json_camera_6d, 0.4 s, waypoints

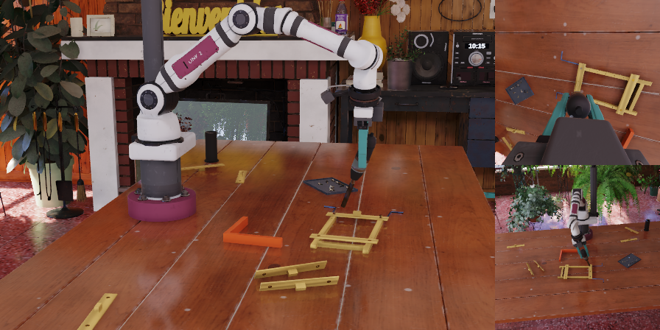R 263 -16 1596, 6 88 47, -21 47 -86, 33. Camera 514, -1 -97 -23
{"arm": {"position": [0.263, -0.016, 1.596], "rotation": [0.976, 0.051, -0.212, -0.210, 0.473, -0.855], "gripper": 0.033}}

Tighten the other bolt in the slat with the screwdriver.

{"arm": {"position": [0.292, -0.036, 1.603], "rotation": [0.956, -0.136, -0.259, -0.204, 0.328, -0.923], "gripper": 0.001}}
